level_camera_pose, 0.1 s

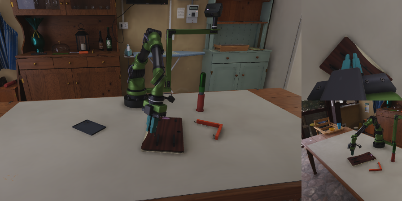R 1 432 773, -15 99 -7, -73 -6 68, 10. Camera 507, 0 36 93, 100 0 0
R500608443485599493427494568010

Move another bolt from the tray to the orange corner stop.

R490608444487599492417493556010
